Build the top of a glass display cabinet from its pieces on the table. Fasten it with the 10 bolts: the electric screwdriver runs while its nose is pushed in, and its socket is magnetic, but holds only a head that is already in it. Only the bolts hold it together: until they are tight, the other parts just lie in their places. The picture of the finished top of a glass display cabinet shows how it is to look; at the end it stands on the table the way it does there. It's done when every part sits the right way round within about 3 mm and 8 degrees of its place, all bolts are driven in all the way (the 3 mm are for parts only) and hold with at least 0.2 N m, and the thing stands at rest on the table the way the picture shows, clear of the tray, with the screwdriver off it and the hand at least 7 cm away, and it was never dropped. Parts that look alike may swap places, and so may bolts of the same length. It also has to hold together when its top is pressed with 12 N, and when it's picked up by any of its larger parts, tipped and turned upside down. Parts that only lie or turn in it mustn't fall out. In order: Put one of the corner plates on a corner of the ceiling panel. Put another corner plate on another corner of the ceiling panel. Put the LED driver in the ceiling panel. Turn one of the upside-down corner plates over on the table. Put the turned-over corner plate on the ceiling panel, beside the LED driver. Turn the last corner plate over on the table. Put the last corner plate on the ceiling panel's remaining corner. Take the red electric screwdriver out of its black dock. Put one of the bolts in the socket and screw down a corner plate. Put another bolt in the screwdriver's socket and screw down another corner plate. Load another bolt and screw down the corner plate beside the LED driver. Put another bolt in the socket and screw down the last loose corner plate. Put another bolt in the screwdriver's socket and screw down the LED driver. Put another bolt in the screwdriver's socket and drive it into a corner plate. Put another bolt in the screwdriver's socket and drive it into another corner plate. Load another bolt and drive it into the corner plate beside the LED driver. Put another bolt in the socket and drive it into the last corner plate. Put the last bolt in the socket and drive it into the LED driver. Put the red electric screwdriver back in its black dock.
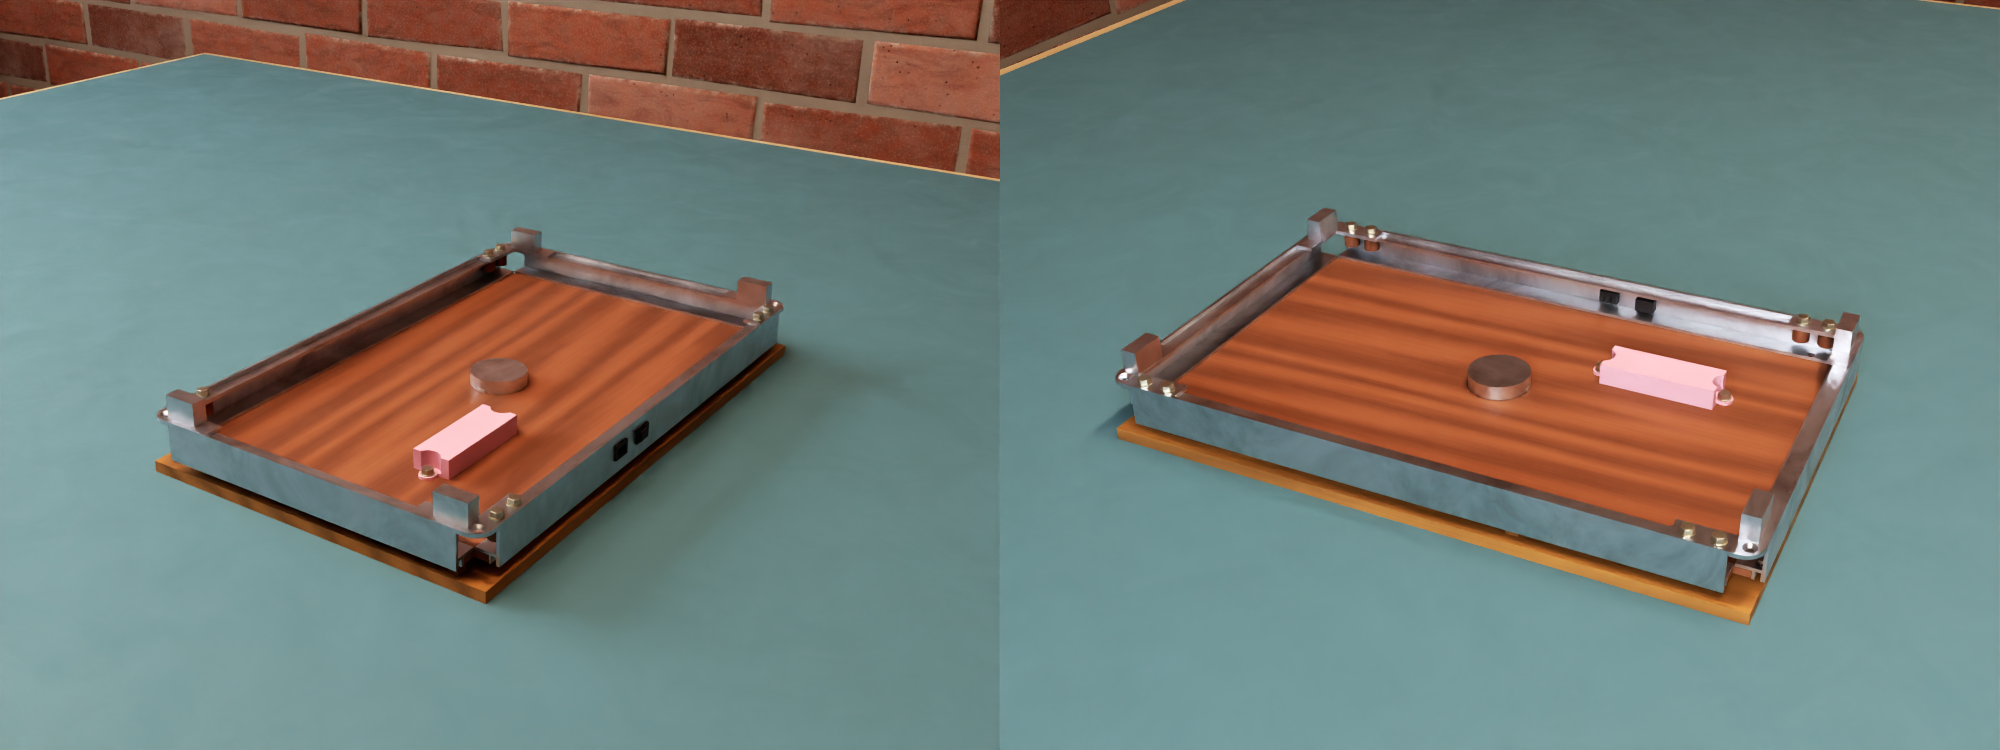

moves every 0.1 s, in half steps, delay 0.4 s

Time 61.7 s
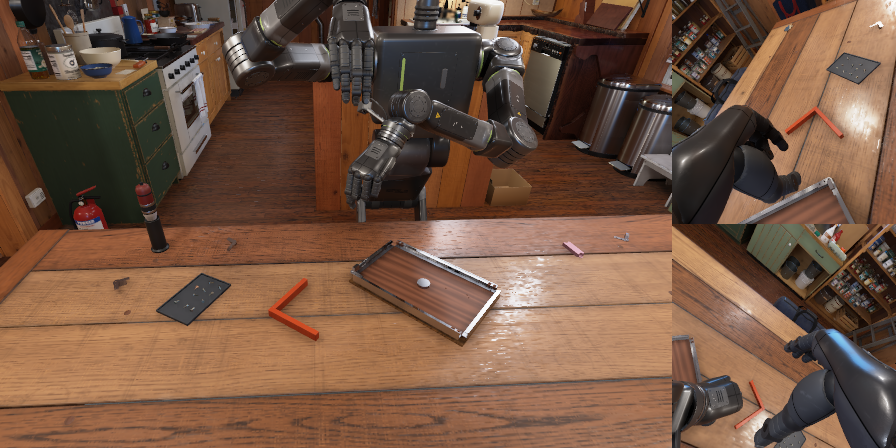C532 R510539433500600500505500400096t515488623i521606624m504606625r487607622l472604602e451536485 L513601439490599503566504575017t515476624i515431625m506456574r490460566l479461560e605581477

R506496505500500500500 B479528500
B472539500
B469544500
B470542500
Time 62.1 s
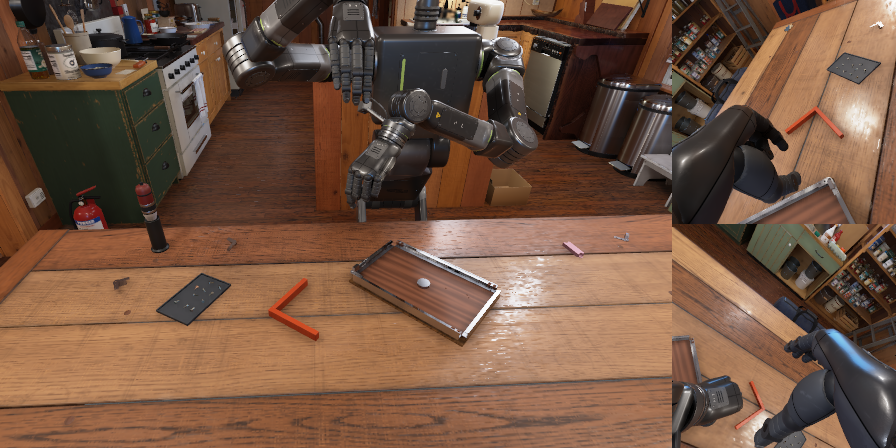C532 R510539433500600500505500400096t515488623i521606624m504606625r487607622l472604602e452536485 L513600439490599503566504575017t515476624i515431625m506456574r490460566l479461560e606581477

B475534500
B484522500
L487504494
hold
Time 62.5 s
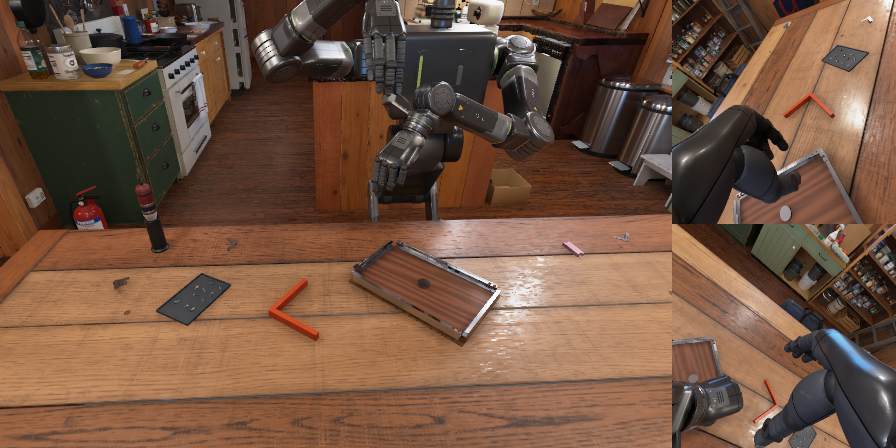C532 R528538447500600500505500400096t515488623i521606624m504606625r487607622l472604602e466535496 L530599453489599503566505575017t515476624i515431625m506456574r490460566l479461560e620582488

hold
hold
hold
hold
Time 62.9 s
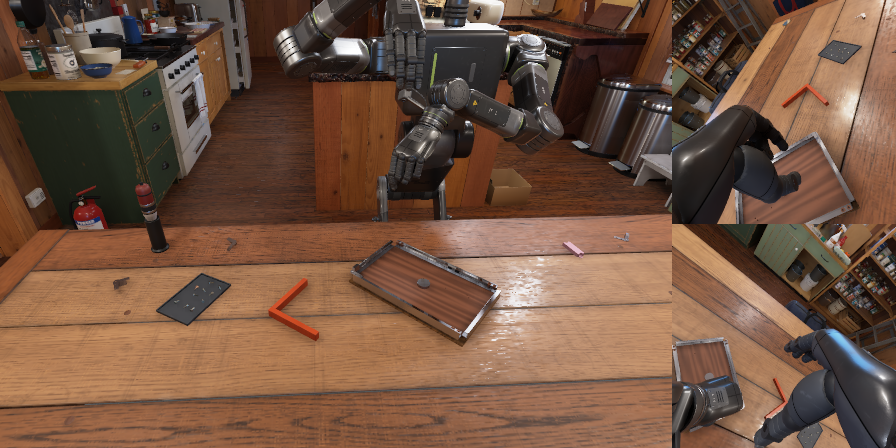C532 R535538453500600500505500400096t515488623i521606624m504606625r487607622l472604602e475536504 L537600459489599503566505575017t515476624i515431625m506456574r490460566l479461560e629581496

hold
hold
hold
hold
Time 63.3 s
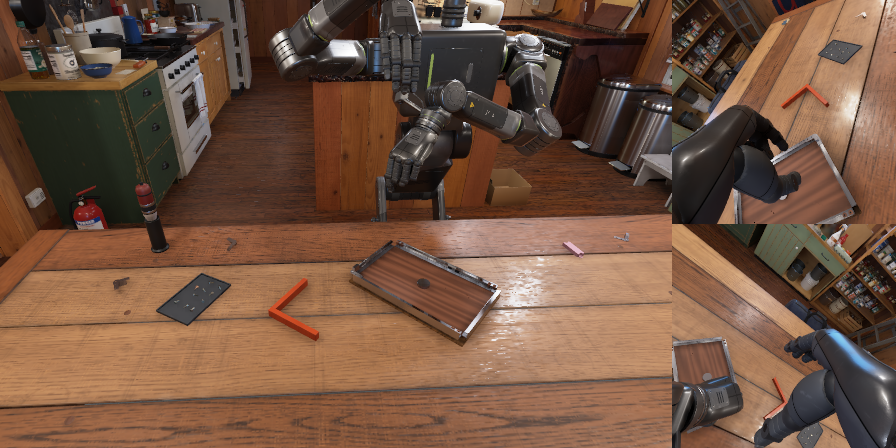C532 R534539452500600500505500400096t515488623i521606624m504606625r487607622l472604602e475536504 L536600458490599503566505575017t515476624i515431625m506456574r490460566l479461560e629581495

hold
Lt500499500
L520500505500502500500t500498500i500501500e520498496
L541506506500504500500t501493498i501505499m500500498r500500498l500500498e546494491
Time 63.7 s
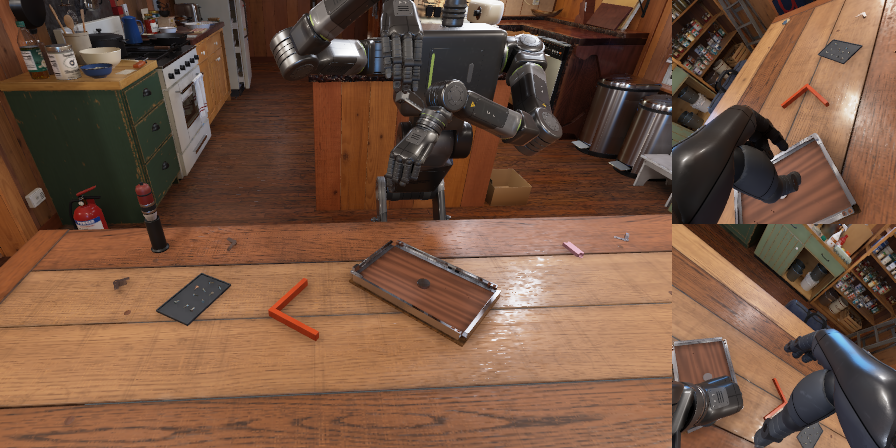C532 R533539452500600500505500400096t515488623i521606624m504606625r487607622l472604602e475536504 L536600458490599503566504575017t515476624i515431625m506456574r490460566l479461560e629581495

L570510507498508499500t501493498i501507499m500500497r500500497
L591512510498512499500t501494499m500500497l500500497e589510500
L601516511501514498500t500497500m500500497r500500497l501500497
L606520511501514498500t500498500i500502500m500500497r500500497
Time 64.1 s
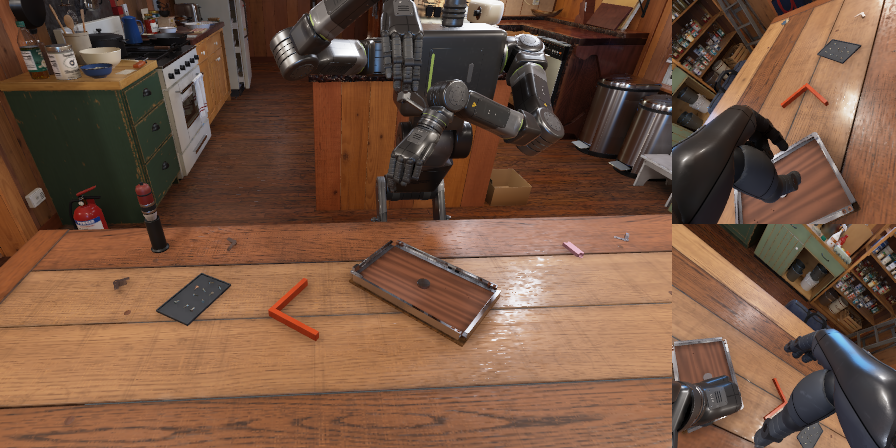C532 R533539452500600500505500400096t515488623i521606624m504606625r487607622l472604602e475536504 L539601459490599503567504574014t515473624i515432625m506456574r490460566l479461559e633581495

L603520512501514498500t499506501i499496501m500500502r500500502l500500502
L603520512499514497500m500500502r500501503e588524533
L602518509499514497500m500499503
L605520508501514498500m500500502r500500502l500500502
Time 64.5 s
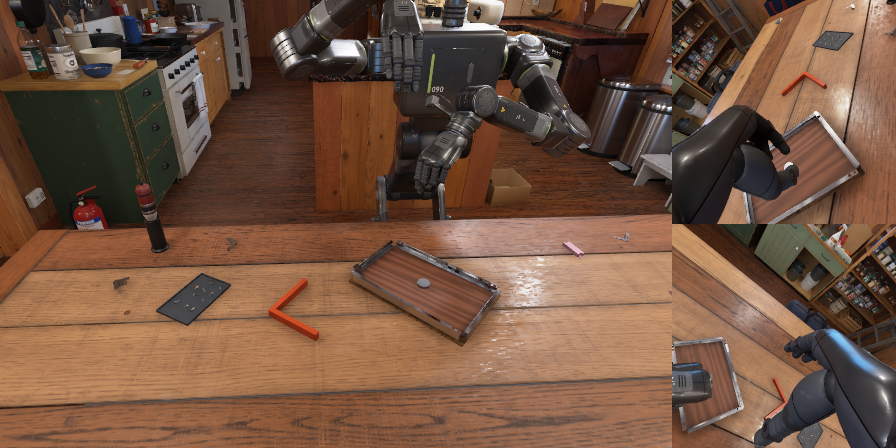C532 R534539452500600500505500400096t515488623i521606624m504606625r487607622l472604602e475536504 L558604460491600503573504568005t516468623i516437624m506456570r490460562l479461556e652584496

L605518508501512498500m500500502
L602516509500512500500m500500502
L603518512499514497500
L603518512499514497500
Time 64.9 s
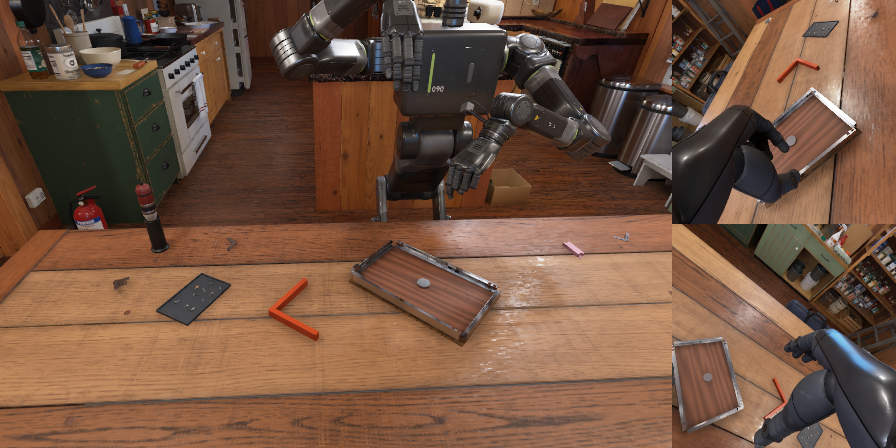C532 R533539452500600500505500400096t515488623i521606624m504606625r487607622l472604602e475536504 L576608462493600503579504562013t515473624i515433625m506456572r490461565l479461558e665587502

L606518511501514498500
L606516511500514500500
L607518509501514498500
L607518509499512497500
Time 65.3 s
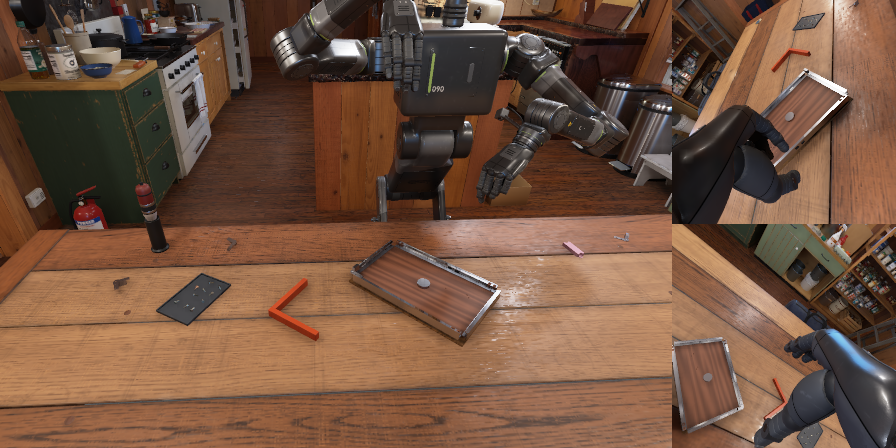C532 R534539452500600500505500400096t515488623i521606624m504606625r487607622l472604602e475536504 L596612464494600503584503554014t515474624i515433625m506456574r490460566l479461559e682588511

L606518511499512497500
L602520513499514497500
L603520512500514500500
L603520507500514500500
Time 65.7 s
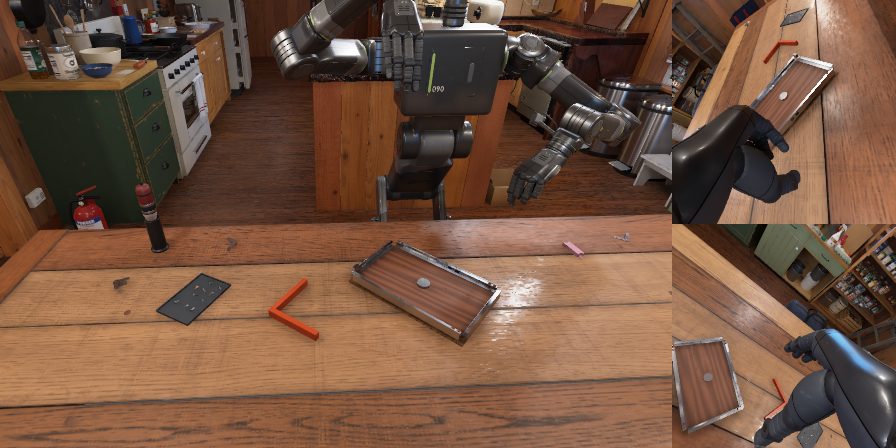C532 R534539452500600500505500400096t515488623i521606624m504606625r487607622l472604602e475536504 L617616466495600504589503546014t515474624i515433625m506456574r490460566l479461559e697585522

L605518508499512497500
L605516508499514497500
L604514510499514497500
L603516512498514499500
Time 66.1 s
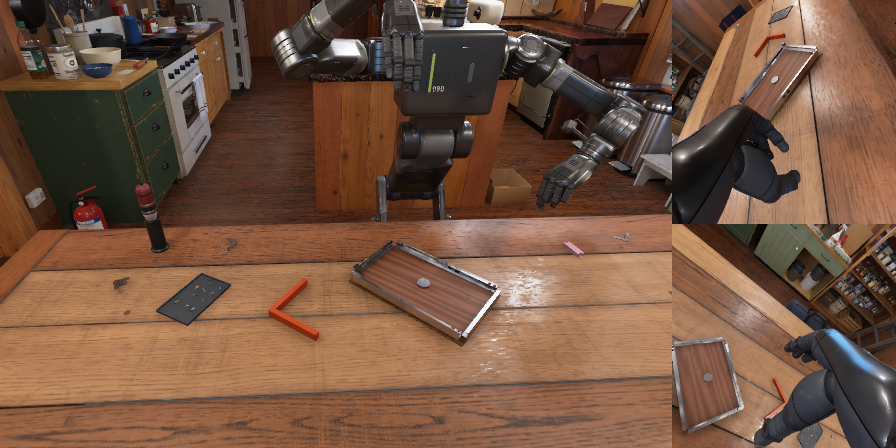C532 R534539452500600500505500400096t515488623i521606624m504606625r487607622l472604602e475536504 L638620468496600503592503538014t515474624i515433625m506456574r490460566l479461559e707581534

L603516512499512497500
L603516512499514497500e515480520
L599516510499514497500
L599518510498514499500
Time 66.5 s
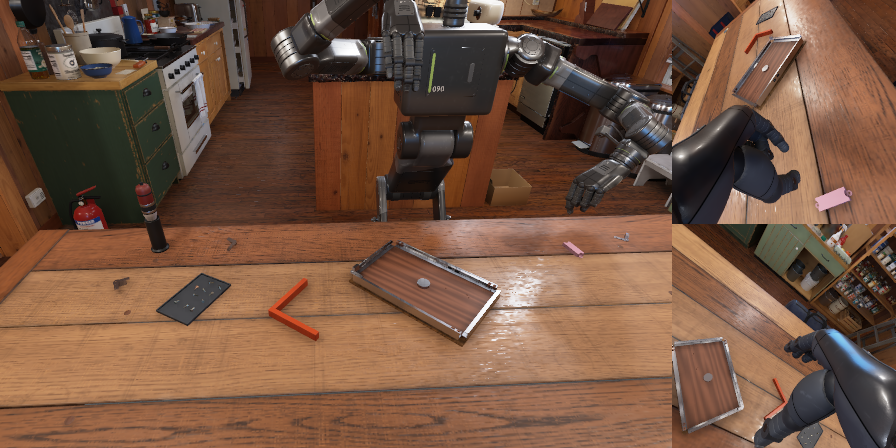C532 R534539452500600500505500400096t515488623i521606624m504606625r487607622l472604602e475536504 L659623469497600503596502530014t515474624i515433625m506456574r490460566l479461559e713578542

L599520510498514499500
L604520510499514497500
L600518508499512497500
L596518508499512497500
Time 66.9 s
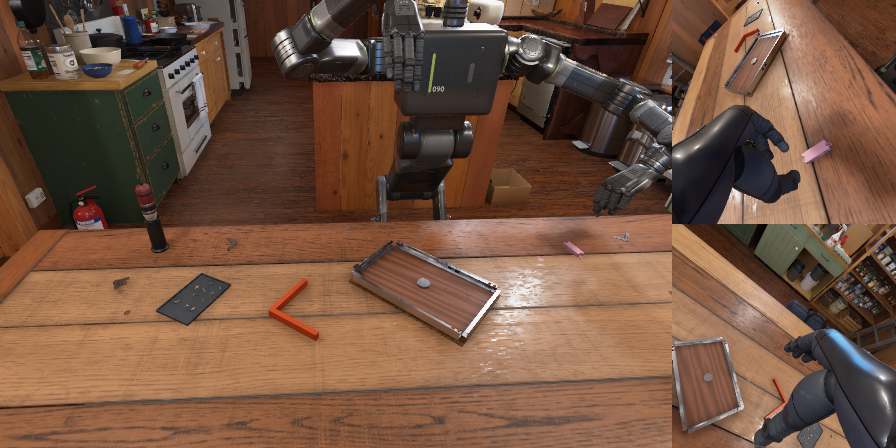C532 R534539452500600500505500400096t515488623i521606624m504606625r487607622l472604602e475536504 L679627471498600502598501521014t515474624i515433625m506456574r490460566l479461559e716574547

L582516508499512497500
L572514508499510497500
L550518506501506498500
L527526504501504498500
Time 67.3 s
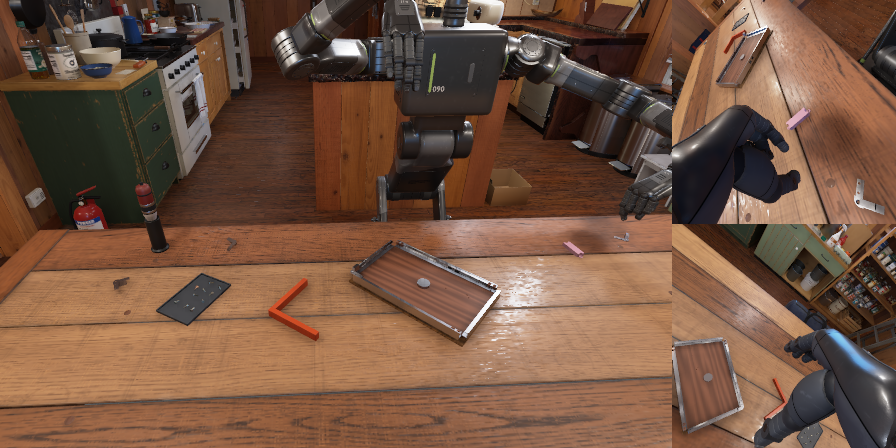C532 R534538452500600500505500400096t515488623i521606624m504606625r487607622l472604602e475536504 L700631473498600501599501512014t515474624i515433625m506456574r490460566l479461559e716574547

L508524502
hold
hold
hold
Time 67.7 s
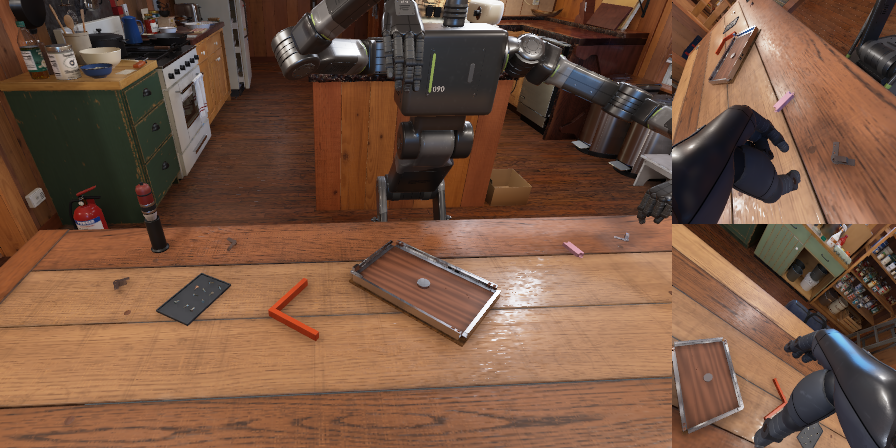C532 R534538452500600500505500400096t515488623i521606624m504606625r487607622l472604602e475536504 L713635474499600501600501506014t515474624i515433625m506456574r490460566l479461559e714575543

hold
hold
hold
hold
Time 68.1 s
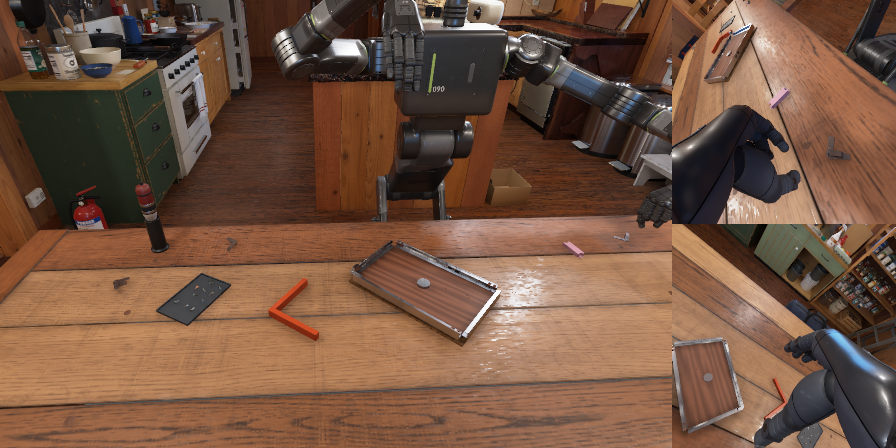C532 R534539452500600500505500400096t515488623i521606624m504606625r487607622l472604602e475536504 L713638474500600501600500505014t515474624i515433625m506456574r490460566l479461559e713576541

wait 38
Lt500499500
L497498507504494495500t500498500i500502500
L494500513511488492500t501493499i501506499m500500497r500499498l500500498
L493500519517482488500i501507499r500500497
L491500523522476486500t500494499m500500497l501500497
L491500524524474483500t499503501i499497501m500500502r500500502l500500501e511484514
L490502526524474483500t499505501r500500502
L493500523521472484500
